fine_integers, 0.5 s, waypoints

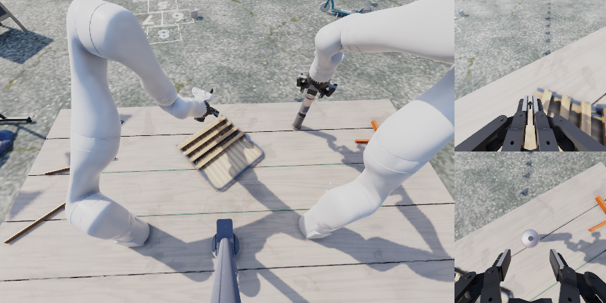R 512 -362 253, 36 -21 -91, -51 -86 0, 63. L 580 42 93, 59 -35 -73, -51 -86 -1, 6. Camera -92 -3 811, 52 -2 -85, -4 -100 0
51229,-36217,25320,28598,-7782,6306,6256,58042,4222,9306,26569,-7407,10582,627

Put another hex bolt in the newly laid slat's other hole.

51231,-36220,25319,28593,-7784,6295,6256,52769,-4066,8033,20828,-11713,11596,574
